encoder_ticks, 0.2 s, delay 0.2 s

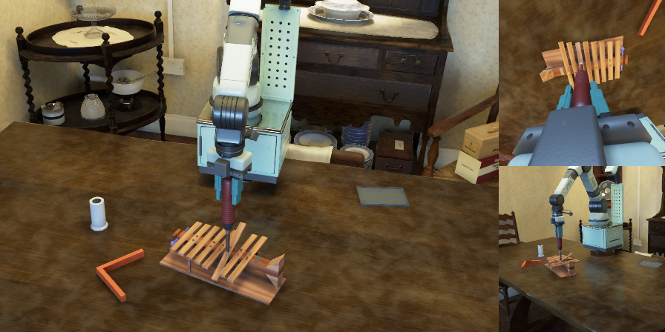R joints -19 32 -11 107 9 42 18, 459 58 235, 1 0 -100, -25 -97 0, 32. Camera 1684 339 1072, -84 -16 -51, -21 98 4
1827,2408,1921,3261,2145,2530,2252,32

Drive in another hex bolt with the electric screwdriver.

1825,2404,1921,3268,2145,2528,2253,0
